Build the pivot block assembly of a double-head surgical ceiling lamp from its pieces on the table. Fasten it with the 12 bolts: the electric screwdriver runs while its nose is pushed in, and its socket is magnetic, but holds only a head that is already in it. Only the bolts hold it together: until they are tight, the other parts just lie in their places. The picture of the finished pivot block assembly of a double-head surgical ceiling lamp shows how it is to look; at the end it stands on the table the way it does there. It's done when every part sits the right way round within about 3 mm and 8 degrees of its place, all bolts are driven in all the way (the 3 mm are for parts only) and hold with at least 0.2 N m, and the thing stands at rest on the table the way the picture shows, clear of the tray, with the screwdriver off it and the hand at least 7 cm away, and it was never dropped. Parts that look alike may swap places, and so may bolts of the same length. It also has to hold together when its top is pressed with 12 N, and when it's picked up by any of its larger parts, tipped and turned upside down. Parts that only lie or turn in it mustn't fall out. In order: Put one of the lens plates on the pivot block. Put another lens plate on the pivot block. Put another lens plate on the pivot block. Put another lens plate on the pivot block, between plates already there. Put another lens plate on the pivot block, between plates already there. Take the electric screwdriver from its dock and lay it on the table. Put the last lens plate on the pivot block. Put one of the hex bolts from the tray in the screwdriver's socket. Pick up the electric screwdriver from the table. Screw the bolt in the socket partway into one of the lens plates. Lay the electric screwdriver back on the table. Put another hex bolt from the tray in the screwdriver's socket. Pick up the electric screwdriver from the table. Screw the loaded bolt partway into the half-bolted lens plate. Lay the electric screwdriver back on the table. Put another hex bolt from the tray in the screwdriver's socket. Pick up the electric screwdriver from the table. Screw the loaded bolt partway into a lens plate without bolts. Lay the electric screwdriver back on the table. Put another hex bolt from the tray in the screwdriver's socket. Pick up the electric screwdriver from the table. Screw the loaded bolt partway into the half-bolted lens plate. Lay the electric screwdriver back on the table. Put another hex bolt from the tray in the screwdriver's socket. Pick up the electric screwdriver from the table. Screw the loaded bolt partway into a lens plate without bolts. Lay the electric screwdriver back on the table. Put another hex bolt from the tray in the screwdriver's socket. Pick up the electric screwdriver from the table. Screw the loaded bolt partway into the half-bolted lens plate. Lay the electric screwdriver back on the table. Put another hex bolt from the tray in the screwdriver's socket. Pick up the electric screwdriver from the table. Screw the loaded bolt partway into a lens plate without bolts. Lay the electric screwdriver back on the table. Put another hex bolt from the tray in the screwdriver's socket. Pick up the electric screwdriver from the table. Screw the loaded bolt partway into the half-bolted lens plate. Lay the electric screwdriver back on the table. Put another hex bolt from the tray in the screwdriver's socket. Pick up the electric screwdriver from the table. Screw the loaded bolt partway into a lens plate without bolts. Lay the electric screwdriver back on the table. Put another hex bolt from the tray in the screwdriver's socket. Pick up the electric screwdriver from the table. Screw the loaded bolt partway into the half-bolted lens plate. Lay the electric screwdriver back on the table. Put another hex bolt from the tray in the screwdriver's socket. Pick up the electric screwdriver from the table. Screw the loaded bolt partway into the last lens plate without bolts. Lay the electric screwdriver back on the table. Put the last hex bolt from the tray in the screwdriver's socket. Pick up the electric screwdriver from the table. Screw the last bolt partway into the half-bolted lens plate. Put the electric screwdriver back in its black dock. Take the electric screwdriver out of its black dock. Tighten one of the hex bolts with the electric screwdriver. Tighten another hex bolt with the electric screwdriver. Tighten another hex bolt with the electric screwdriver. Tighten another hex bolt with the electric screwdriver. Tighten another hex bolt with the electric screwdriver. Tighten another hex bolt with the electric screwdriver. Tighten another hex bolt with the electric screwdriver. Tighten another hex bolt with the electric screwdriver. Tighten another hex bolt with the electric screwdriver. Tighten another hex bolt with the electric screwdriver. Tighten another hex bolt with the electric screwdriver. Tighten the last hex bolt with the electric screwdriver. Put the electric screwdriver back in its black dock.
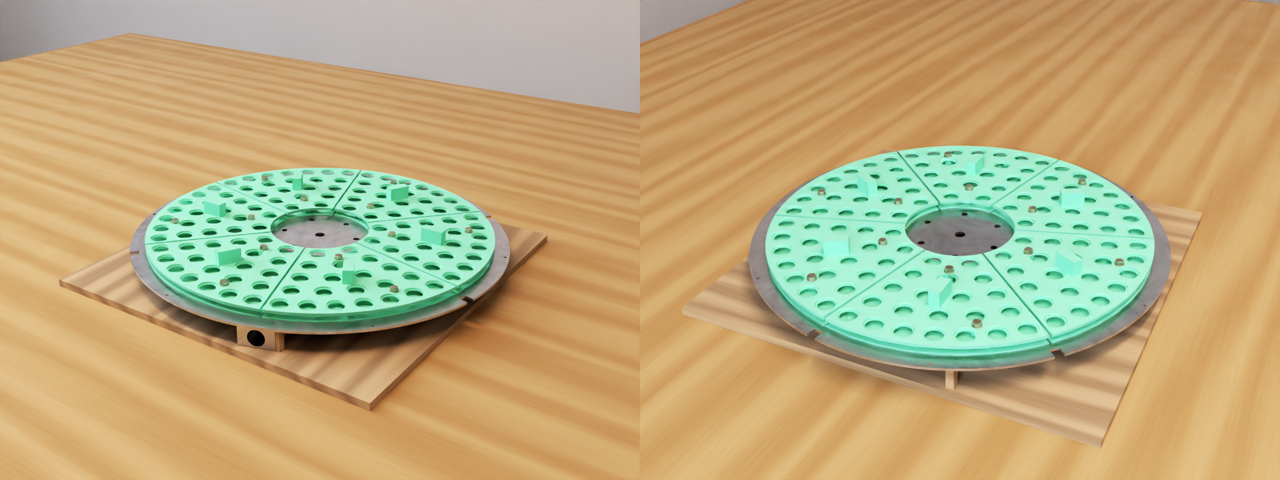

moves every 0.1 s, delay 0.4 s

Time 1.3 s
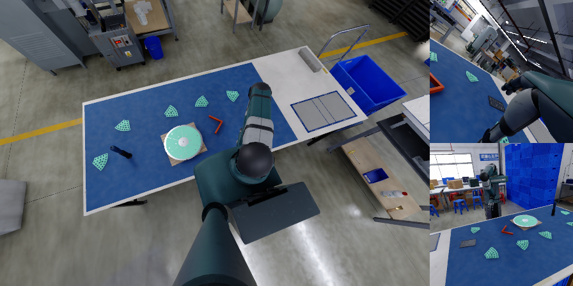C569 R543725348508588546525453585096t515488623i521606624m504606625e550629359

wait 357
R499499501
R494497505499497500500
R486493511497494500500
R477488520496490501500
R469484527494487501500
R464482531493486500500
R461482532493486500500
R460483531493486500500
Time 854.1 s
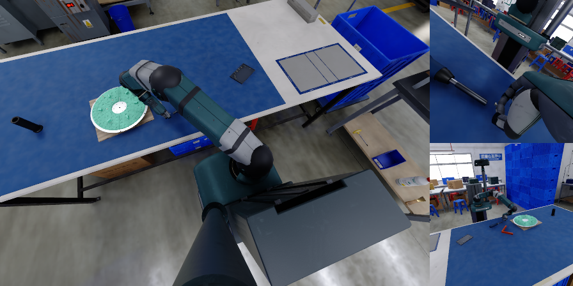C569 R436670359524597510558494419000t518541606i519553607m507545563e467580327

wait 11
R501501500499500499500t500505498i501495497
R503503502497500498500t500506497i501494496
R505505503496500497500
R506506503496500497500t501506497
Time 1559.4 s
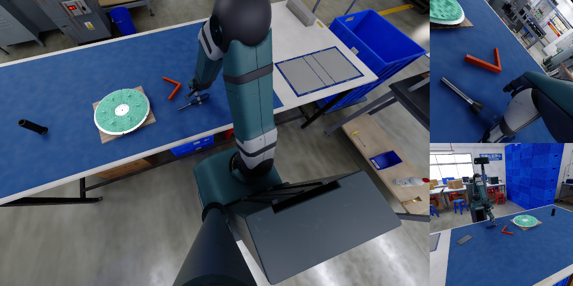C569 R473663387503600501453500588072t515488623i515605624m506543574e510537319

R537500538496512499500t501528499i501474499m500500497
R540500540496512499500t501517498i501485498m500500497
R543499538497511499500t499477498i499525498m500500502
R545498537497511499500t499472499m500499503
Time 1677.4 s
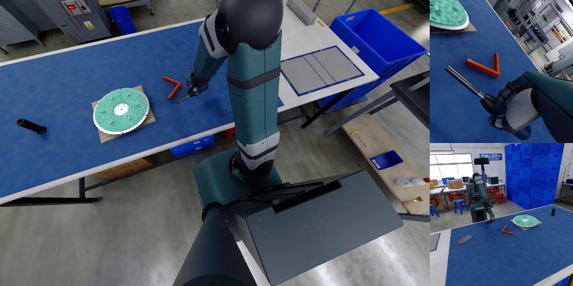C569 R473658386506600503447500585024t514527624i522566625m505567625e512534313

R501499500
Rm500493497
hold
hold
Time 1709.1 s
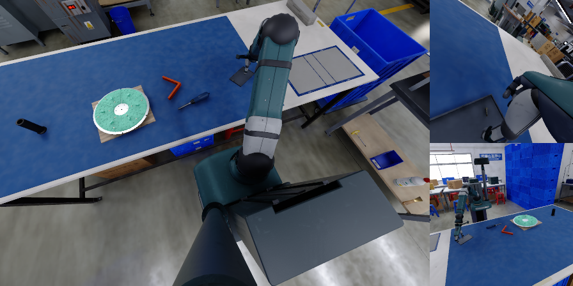C569 R552670447494600504524498597040t516505623i516576608m506544574e541562348

Rt501511499i500498500
Rt501509500i500498500
Rt500503500i500499500
Rt500501499i501494498m500500498
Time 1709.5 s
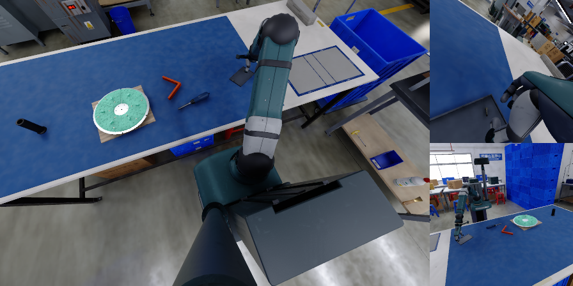C569 R552670447494600504524498597019t516519607i518564608m506544574e541562348

Rt501506496i502489495m500500497
Rt502514494i503485492m500500497
Ri502491495m500500497
Rt500498503i498509504m500500502
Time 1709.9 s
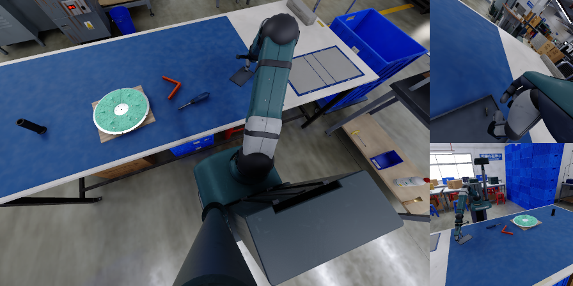C569 R552670447494600504524498597009t517529607i518563608m506544574e541562348

Rt499494504m500500502
Rm500500503
Rm500500502
hold
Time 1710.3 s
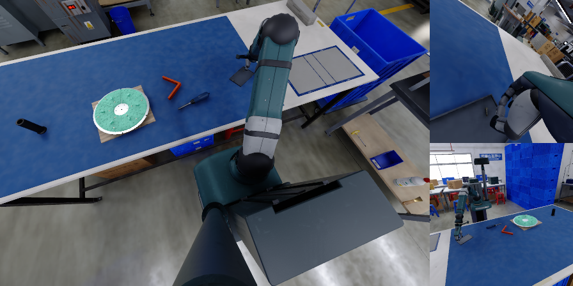C569 R552670447494600504524498597000t518538602i520550602m506543571e541562348

hold
hold
R500500500500501501500
R499503499502506504500
R497507497505511508500
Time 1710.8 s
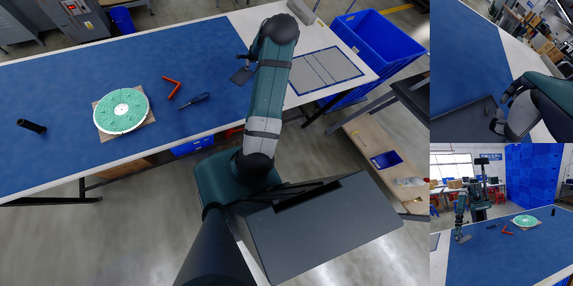C569 R552670447494600504524498597006t517532606i518562608m506543574e541562348

R496511496506514511500
R496512497506514512500
R497514498505510509500
R498514498503505505500
R500512499501502502500
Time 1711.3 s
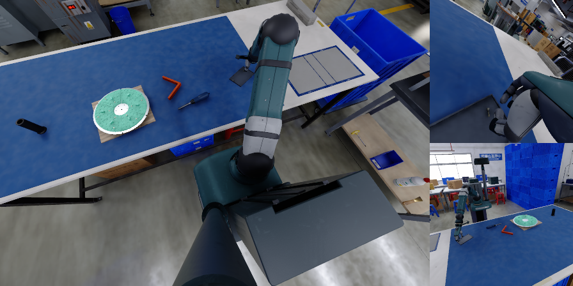C569 R551671446489599508532496595006t517532606i518562608m506543574e541562348

R500508500
R500504500
R500503500
hold
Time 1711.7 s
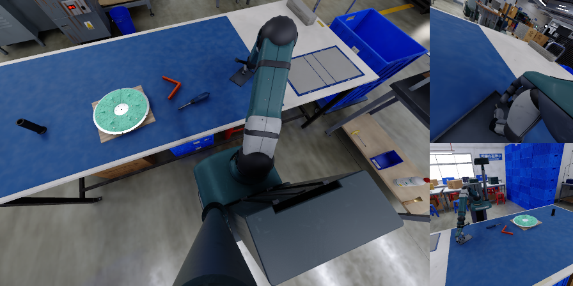C569 R549676446479596517546495589006t517532606i518562608m506543574e541564350

Rt500499502
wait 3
Rt500500502i500499500
Rt500501500i500498499m500500499
R500503500t500503500i500497499m500500497
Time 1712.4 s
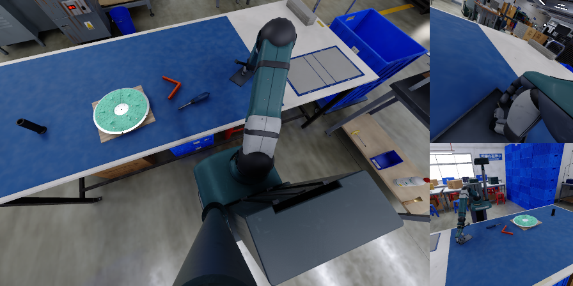C569 R549678446478596517547495588005t518533606i518561608m506543574e541565351

Rt500504499i500496499
Ri500497499m500500497
Ri500498499m500500497
Rt500501500m500500497
Ri500499500m500500497
Rt500501500i500498500m500500497
Rt500502501m500500497
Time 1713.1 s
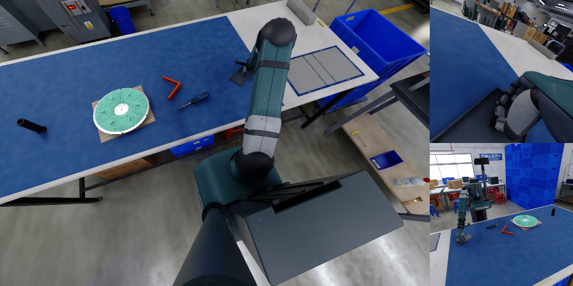C569 R549678446478596517547495588000t518536604i519558607m506543571e541565350

Ri500498500m500500497
R500501500m500500497
Rt499501500i500498500m500501498
Rt499502500m500501498
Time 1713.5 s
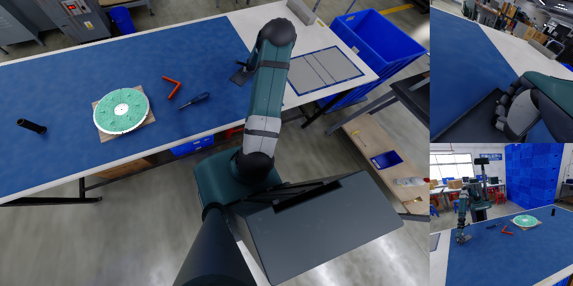C569 R549678446478596517547495588000t518538604i519556606m506543567e541565350

hold
Ri500498499m500501499
hold
Rt500502500
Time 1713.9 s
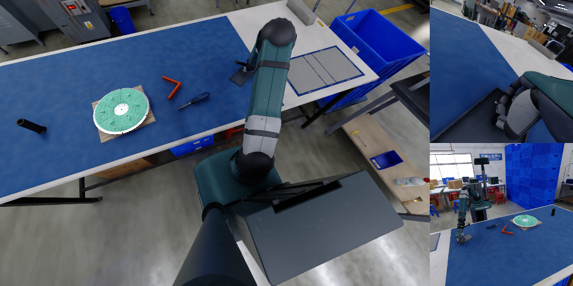C569 R549678446478596517547495588000t518540604i519554606m507544564e541565350

Ri500498500
hold
hold
hold
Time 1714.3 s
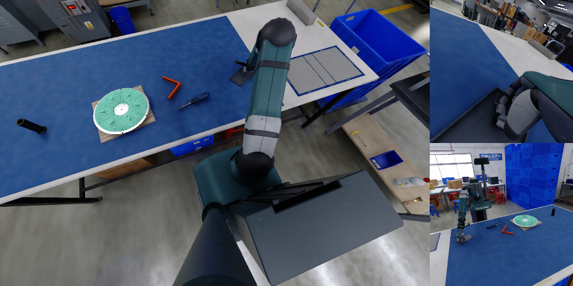C569 R549678446478596517547495588000t518540604i519554606m506545562e541565351

Rt500503499
hold
hold
Ri500498499
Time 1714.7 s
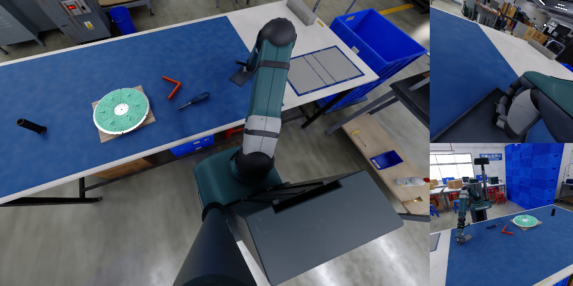C569 R549678446478596517547495588000t518540605i519554607m506545562e541565350

R500501500
R500498500
R500495500
R500493501
R500494500
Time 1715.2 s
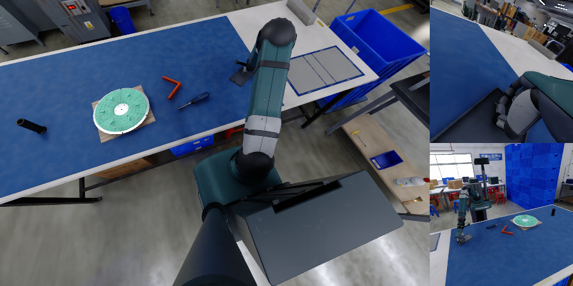C569 R549678446478596517547495588000t518541605i519554607m506545562e541565351

R500497500
hold
hold
hold
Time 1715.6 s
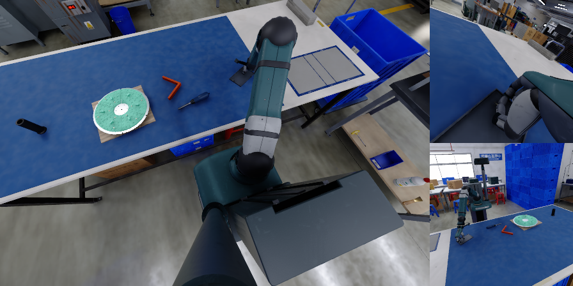C569 R549677446478596517547495588000t518541605i519554607m506545562e541564350

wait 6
R500495500
R501487499
R497476498499497498500
R487467496496491495500
R475468495492484491500
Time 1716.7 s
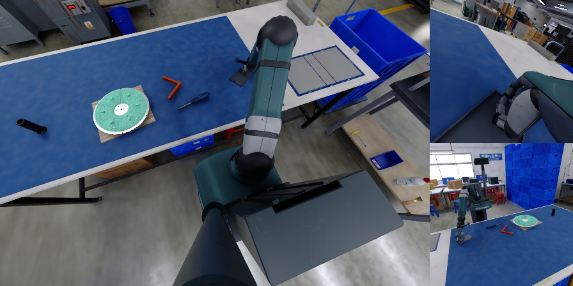C569 R549676446478596517547495588000t518541605i519554607m506545562e541564349

R464480494488477488500
R456492493486472486500
R453499491486469486500
R453501489487468486500
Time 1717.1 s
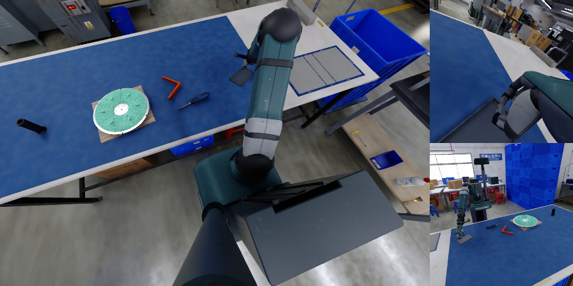C569 R546665444482598512539496592000t518541605i519554607m506545562e540558346

R454501488487467487500
R454500486487466487500
R454500484488466488500
R455501483488465489500
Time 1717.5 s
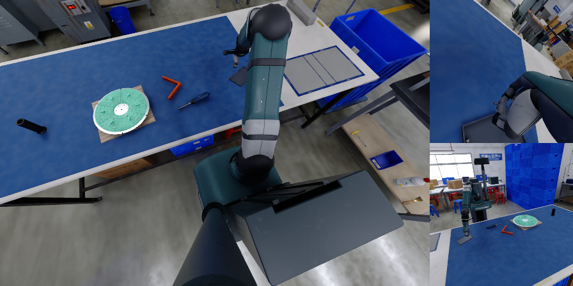C569 R529662440502599489499511599000t518541605i519554607m506545562e532556344

R456501481488465490500
R457500480488464490500
R458500478488463491500
R459500477488463492500
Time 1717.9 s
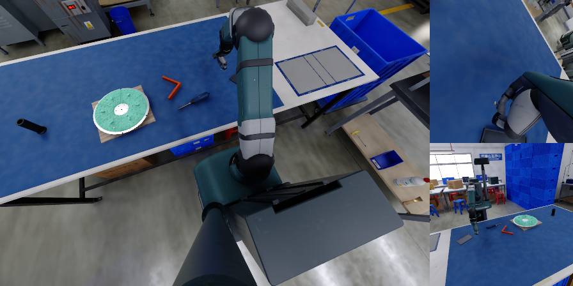C569 R512662434528594479456532584000t518541605i519554607m506545562e523558346

R461501475488463493500
R462500474488463494500t500503498
R464500472488463495500
R466500471487463495500
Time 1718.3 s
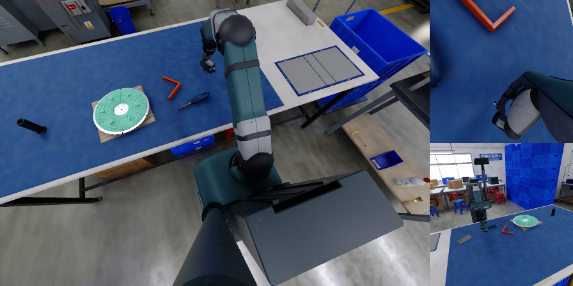C569 R495662426551585485426551544000t518541605i519554607m506545562e513562347

R467499472486462496500
R468500471486462497500
R469501470485463498500
R471500469484463498500
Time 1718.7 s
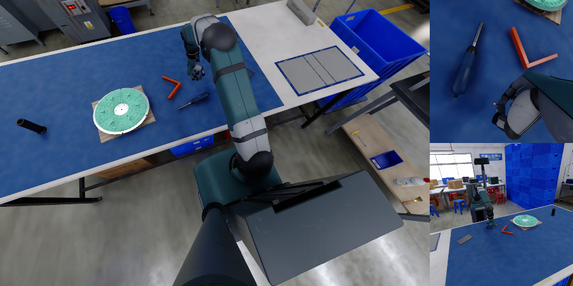C569 R480661415561579502421561491000t518541605i519554607m506545562e503565346

R474499469484464499500
R475498469483464500500
R476499467482464500500
R477500467481465501500
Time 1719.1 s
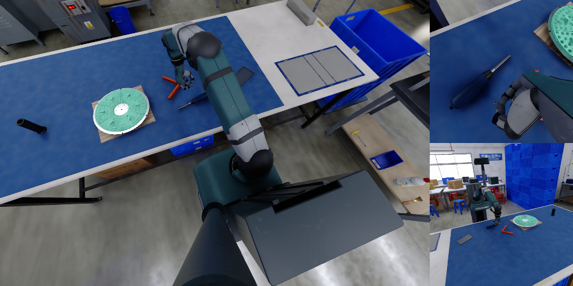C569 R466661403558579520443556440000t518541605i519554607m506545562e493569343

R479499467480466501500
R481499467479467502500
R482500467478468502500
R484504471480472502500
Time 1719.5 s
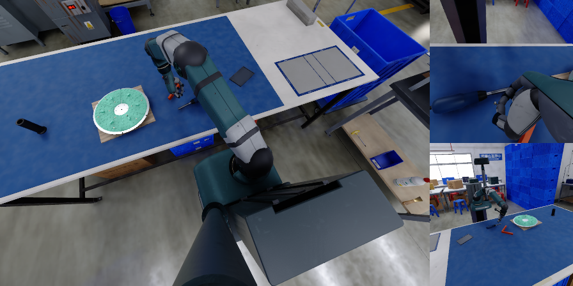C569 R454661390545585527485537408000t518541605i519554607m506545562e484572339

R487512478483478502500
R491521486488485501500
R496528493493492501500
R499528497497497500500
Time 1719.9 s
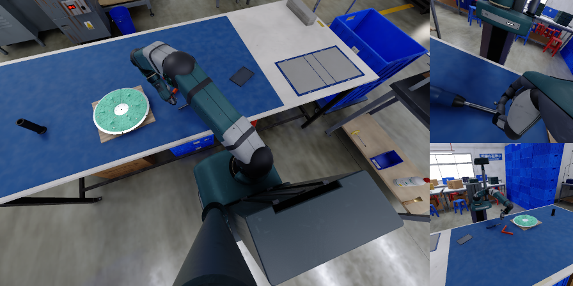C569 R445661376531593518530508405000t518541605i519554607m506545562e476575335

R501522499i500498500
R501514500
R501507500t501504498
R500502501500500501500
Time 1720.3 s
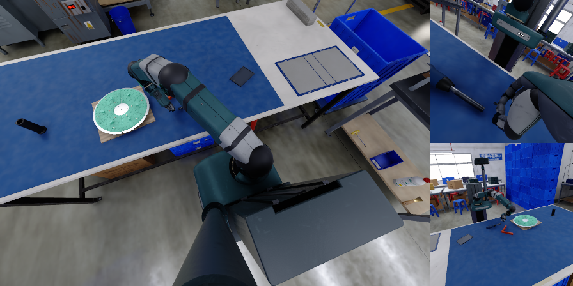C569 R441670370527596509547495412000t518541605i519554607m506545562e471583333

hold
R500499500i500497499
hold
hold
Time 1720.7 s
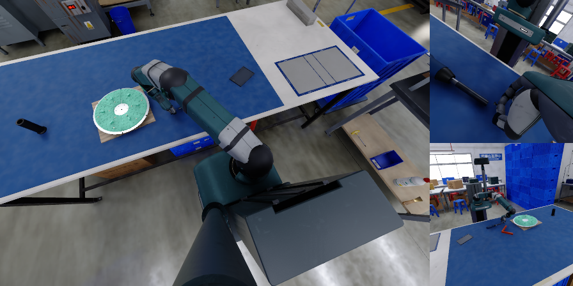C569 R442676369527596508547494412000t518541605i519554607m506545562e469588334

hold
hold
hold
hold
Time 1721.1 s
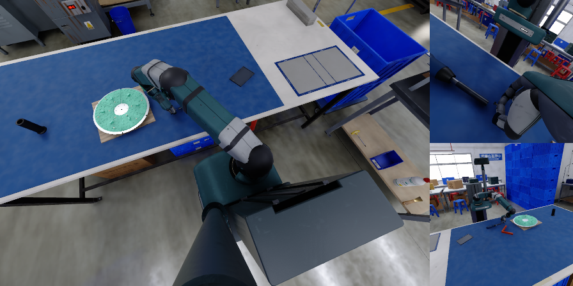C569 R442675370526596508548495412000t518541605i519553607m506545562e470587334

hold
R500500500500500500500
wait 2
R501500501t501505497
R502502503498500498500t501507496i501495498
R503504504496500497500
R504505505496500497500
R504503504497501498500t501508495
R504502503
R503501501
R502500501
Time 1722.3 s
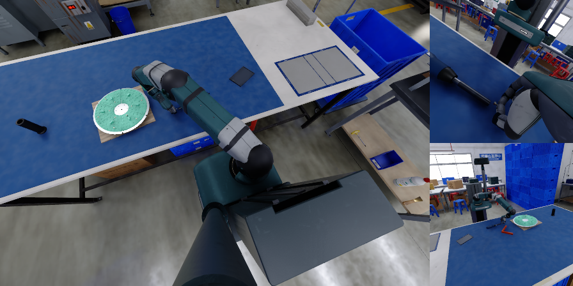C569 R442676370528596506547491412000t518541606i519553608m506545562e469591335

R502500501
hold
R501500501501500501500
R501500500503501503500
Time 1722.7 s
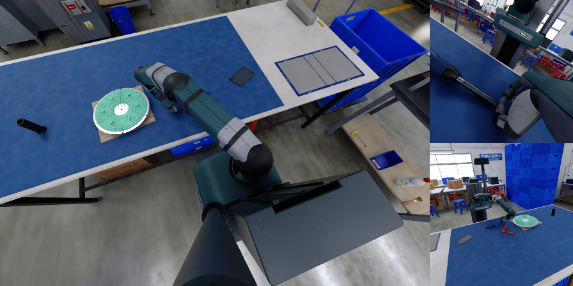C569 R444677372530595503547488412000t518541606i519553608m506545562e470594337

R502500500506501505500
R502499500508501507500t502508495
R502498501509501509500
R502498501510501509500
